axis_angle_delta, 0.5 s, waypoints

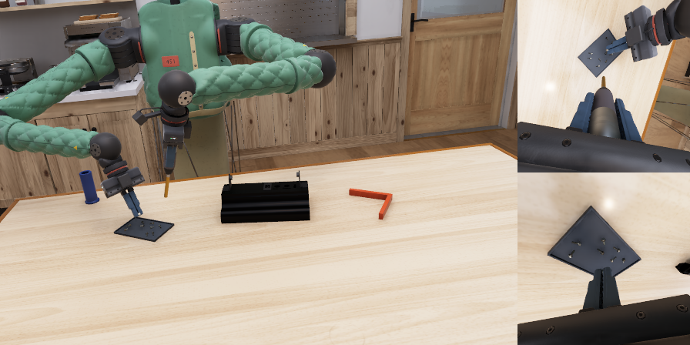R 753 -153 56, 35 32 -88, -49 86 12, 2. L 816 -28 235, -31 -25 -92, -94 -4 33, 31. Base. Camera 1909 113 635, -92 8 -39, 12 99 -8

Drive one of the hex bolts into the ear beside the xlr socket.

right position: -0.3 0.1 0.4; rotation: -0.29 -0.55 0.79 12.3; gripper: 0.0
left position: 1.6 -4.7 -1.9; rotation: 0.19 0.45 0.87 30.9; gripper: 2.1
base: 0.0 0.0 0.0
